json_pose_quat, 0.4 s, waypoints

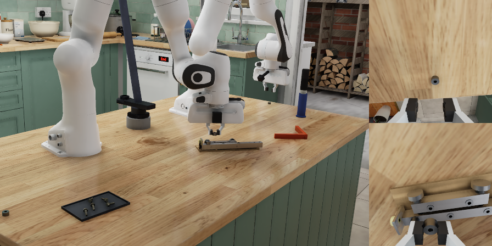R 394 -21 827, 0 0 -100, 76 65 1, 16. L 204 779 844, 0 -2 -100, -99 11 0, 30. Camera 1259 -1361 1295, -58 77 -27, 79 61 3
{"right": {"position": [0.394, -0.021, 0.827], "rotation": [0.002, 0.420, 0.907, 0.002], "gripper": 0.016}, "left": {"position": [0.204, 0.779, 0.844], "rotation": [0.004, 0.668, -0.744, 0.007], "gripper": 0.030}}

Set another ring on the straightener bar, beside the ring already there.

{"right": {"rotation": [0.001, 0.421, 0.907, 0.002], "gripper": 0.012}, "left": {"position": [0.199, 0.794, 0.808], "rotation": [0.002, 0.684, -0.730, 0.003]}}
